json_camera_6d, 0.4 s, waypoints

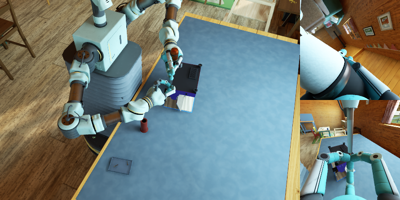R 102 -68 1226, 69 -49 54, 58 82 0, 0, tips 0 -7 132, 6 5 133, -7 4 132. L 100 -111 1046, 5 81 -59, 100 -5 2, 20, tips 0 -20 140, 13 -12 155, -15 -9 156. Base. Camera 2034, 1 -61 -79
{"right": {"position": [0.102, -0.068, 1.226], "rotation": [0.438, -0.309, -0.844, 0.576, 0.818, -0.001], "gripper": 0.000, "thumb": [0.000, -0.007, 0.132], "index": [0.006, 0.005, 0.133], "middle": [-0.007, 0.004, 0.132]}, "left": {"position": [0.100, -0.111, 1.046], "rotation": [0.009, 0.586, 0.810, 0.999, -0.046, 0.022], "gripper": 0.020, "thumb": [0.000, -0.020, 0.140], "index": [0.013, -0.012, 0.155], "middle": [-0.015, -0.009, 0.156]}, "base": [0.000, 0.000, 0.000]}

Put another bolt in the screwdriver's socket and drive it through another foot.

{"right": {"position": [0.102, -0.069, 1.225], "rotation": [0.438, -0.309, -0.844, 0.575, 0.818, -0.001], "gripper": 0.001, "thumb": [0.000, -0.002, 0.128], "index": [-0.001, 0.000, 0.126], "middle": [0.000, 0.000, 0.127]}, "left": {"position": [0.100, -0.111, 1.046], "rotation": [0.003, 0.589, 0.808, 0.999, -0.044, 0.029], "gripper": 0.026, "thumb": [0.007, -0.035, 0.128], "index": [0.013, -0.005, 0.155], "middle": [-0.014, 0.003, 0.151]}, "base": [0.000, 0.000, 0.000]}
